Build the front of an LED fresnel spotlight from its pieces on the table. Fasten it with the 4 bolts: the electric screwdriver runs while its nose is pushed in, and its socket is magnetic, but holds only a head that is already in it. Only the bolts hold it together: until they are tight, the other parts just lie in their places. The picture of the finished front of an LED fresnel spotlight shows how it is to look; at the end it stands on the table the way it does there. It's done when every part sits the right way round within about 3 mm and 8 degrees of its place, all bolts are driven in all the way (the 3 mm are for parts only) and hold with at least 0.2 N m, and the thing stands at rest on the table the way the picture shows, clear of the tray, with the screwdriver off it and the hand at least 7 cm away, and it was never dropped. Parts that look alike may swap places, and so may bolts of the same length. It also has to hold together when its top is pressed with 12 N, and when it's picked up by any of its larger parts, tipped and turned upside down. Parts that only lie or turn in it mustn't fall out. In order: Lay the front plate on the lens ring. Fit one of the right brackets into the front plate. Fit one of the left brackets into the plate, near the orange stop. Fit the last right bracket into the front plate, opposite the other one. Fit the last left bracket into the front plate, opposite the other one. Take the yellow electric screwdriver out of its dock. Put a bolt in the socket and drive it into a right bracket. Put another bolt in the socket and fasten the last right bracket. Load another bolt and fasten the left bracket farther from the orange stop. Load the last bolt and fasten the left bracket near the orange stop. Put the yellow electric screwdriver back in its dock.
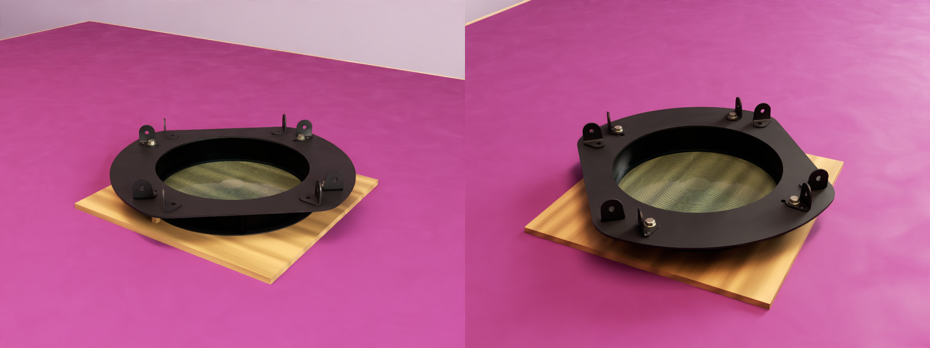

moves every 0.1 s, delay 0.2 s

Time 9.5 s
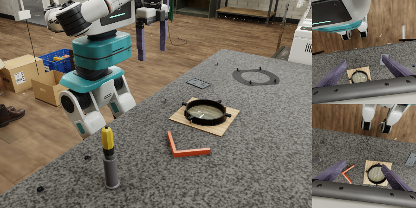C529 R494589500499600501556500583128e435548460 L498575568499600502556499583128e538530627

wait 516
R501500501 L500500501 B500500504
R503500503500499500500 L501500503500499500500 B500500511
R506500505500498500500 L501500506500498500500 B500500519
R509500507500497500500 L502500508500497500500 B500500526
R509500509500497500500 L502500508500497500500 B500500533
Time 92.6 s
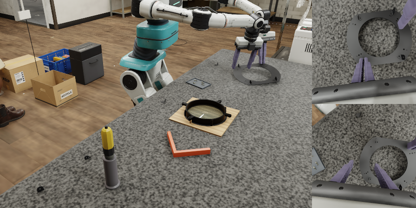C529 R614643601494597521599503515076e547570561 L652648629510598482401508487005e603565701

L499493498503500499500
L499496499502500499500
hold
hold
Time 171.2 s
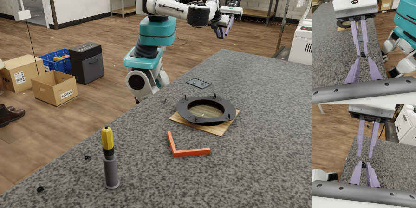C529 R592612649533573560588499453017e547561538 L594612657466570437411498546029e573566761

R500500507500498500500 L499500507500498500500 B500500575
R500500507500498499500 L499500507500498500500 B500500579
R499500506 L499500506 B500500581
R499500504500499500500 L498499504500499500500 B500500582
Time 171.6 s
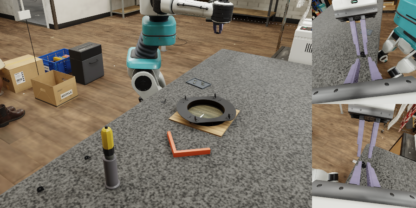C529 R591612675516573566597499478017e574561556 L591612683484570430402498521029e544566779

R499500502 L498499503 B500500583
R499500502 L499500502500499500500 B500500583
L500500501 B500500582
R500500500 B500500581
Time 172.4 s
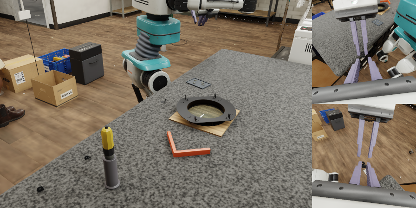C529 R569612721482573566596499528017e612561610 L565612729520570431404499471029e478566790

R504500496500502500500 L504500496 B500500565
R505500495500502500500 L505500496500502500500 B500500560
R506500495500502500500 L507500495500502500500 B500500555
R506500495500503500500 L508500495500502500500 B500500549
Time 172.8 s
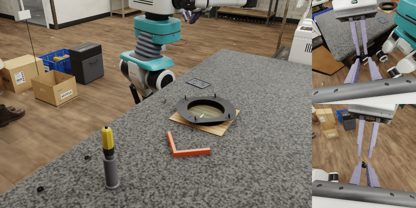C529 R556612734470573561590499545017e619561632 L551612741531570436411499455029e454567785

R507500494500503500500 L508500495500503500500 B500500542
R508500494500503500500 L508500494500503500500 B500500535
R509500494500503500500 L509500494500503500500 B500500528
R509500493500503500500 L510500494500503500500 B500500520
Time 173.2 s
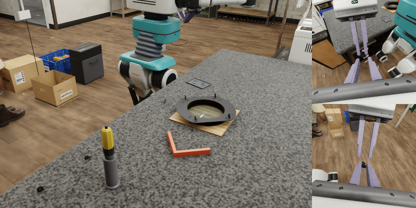C529 R549612740465573558585499552017e622561646 L543612746537570439415499447029e443567780

R510500493500503500500e502496488 L511500494500503500500 B500500513
R510500493500503500500 L511500494500503500500
R509500494500503500500 L510500493500503500500 B495500501
R507501495500503500500 L508501495500503500500 B487500500
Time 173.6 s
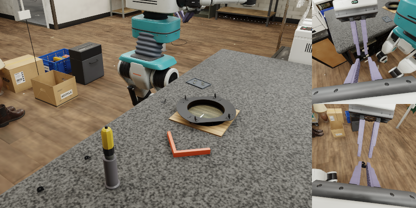C529 R549612740465573559585499552017e624560646 L543612746537569438415499447029e444567778

R504499496 L504499496 B477500500
B467500501
B457500501
B449500501
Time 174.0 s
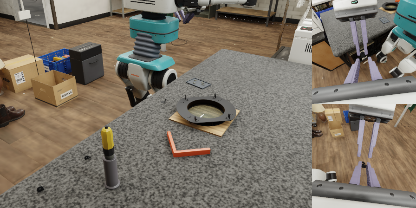C529 R546612731467573559587499550017e619560636 L541613737535569437414498450029e442567771

B443500500
R500499499 B439500501
B436500501
B433500501
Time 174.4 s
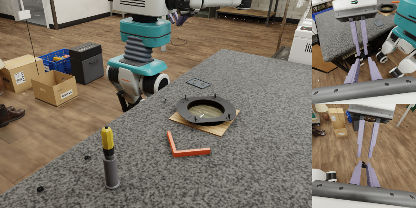C529 R532612711467573559586499550017e605560617 L527612717536569437414499449029e427567751

B432500500
B434500501
B437500501
B441500501
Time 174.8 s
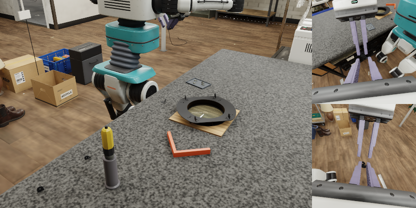C529 R515612687467573559586498550017e588560593 L510612693536569438414499449029e410567727

B446500500
L501500500 B453500500
B461500501
B470500501
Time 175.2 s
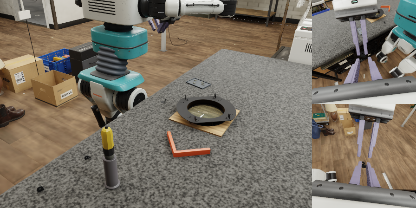C529 R501612667467573560586498550017e575560573 L496612673536569438414499449029e397567707

B479500500
B490500500
R502501500 B498500497
R504501499500501500500 L504501499500501501500 B501500489
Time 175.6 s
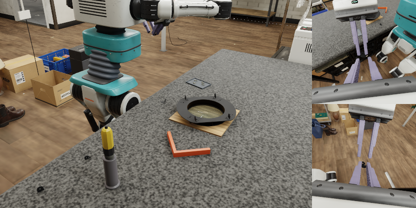C529 R496612659467573559586498551017e569560565 L490612665536570438414499449029e391567699

R507501495500503500500 L508500496500503501500 B500500478
R510500491500504500500 L511499491500504500500 B499500468
R512500489500504500500 L513500489500504500500 B499500458
R512500489500504500500 L513501489500504500500 B500500448
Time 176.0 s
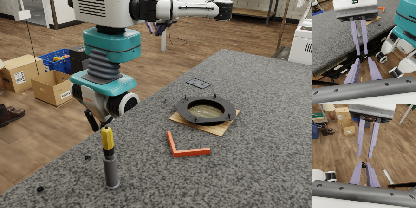C529 R503612653473573562591498542017e569560554 L498612660530570435410498457029e403567701

R511500489500504500500 L512500490500504500500 B500500440
R509500490500504500500 L510500490500504500500 B500500434
R507500491500504500500 L508500491501504500500 B500500429
R505500492500503500500 L507500492501503499500 B500500424
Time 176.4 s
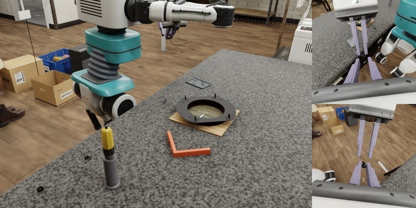C529 R520612635488573567598498519017e561561524 L516612643513569429402498480029e433568702

R504499493500502500500 L505500493500502500500 B500500422
R503499494500502500500 L503500495500501500500 B500500421
L501500496 B500500422
L500500499 B500500424
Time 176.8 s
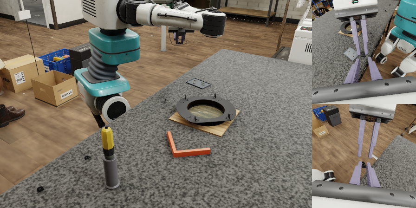C529 R532612610507573568600498492017e543561492 L531612619493570429400498507029e466568697

R500500502 L499500502 B500500428
R499500504500499500500 L499500505500499500500 B500500433
R499500506500498500500 L498500507500498500500 B500500439
R499500509500497500500 L498500509500497500500 B500500447
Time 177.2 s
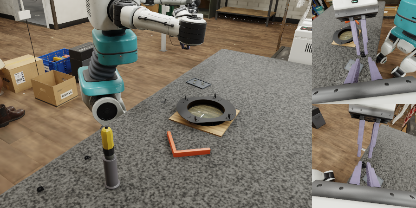C529 R537612589521573565596498471017e522561471 L538612597478570432404498529029e491567688

R498500511500497500500 L498500511500497500500 B500500456
R499500513500496500500 L499500513499496500500 B500500465
R499500515500496500500 L499500515499496500500 B500500475
R499500516500496500500e513497513 L498500516500496500500e489496517 B500500487
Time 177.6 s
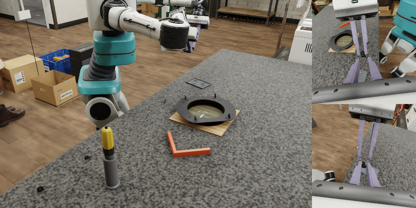C529 R537612579527573563593498462017e510561463 L539612587472570434407498537029e503568684

R499500516500495500500 L498499517500495500500
R499500515500495500500 L498499516500495500500
R500499511500497500500 L498499511
R500500505 L499501505500499500500
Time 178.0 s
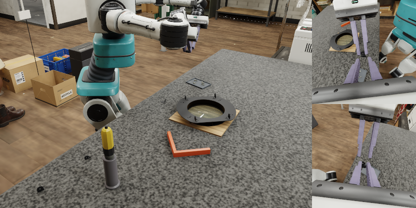C529 R537612584524573564594498466017e513560467 L538612592476570432405499532029e500567689

R500500502
L500500501
hold
R500500501 L500500501
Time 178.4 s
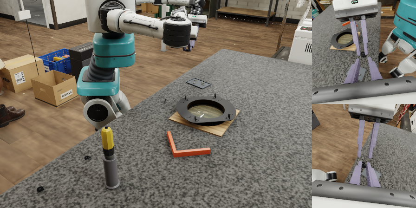C529 R537612585523573564594499467017e514560468 L538612594476570432405499532029e499567691

hold
R500500500
hold
hold
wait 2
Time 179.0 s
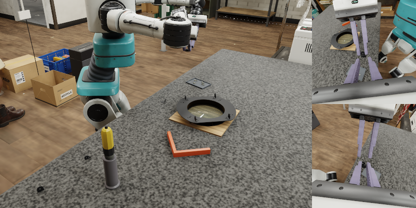C529 R537612586523573564594498467017e514561469 L538612594476570432405499532029e499567691

R501501498 L500499501
R503502493498499500500 L501496503
R507504485496498500500 L501494505
R512507475494497500500 L501493507
R515511465492496499500 L501493507
R517514457489495499500 L502493507
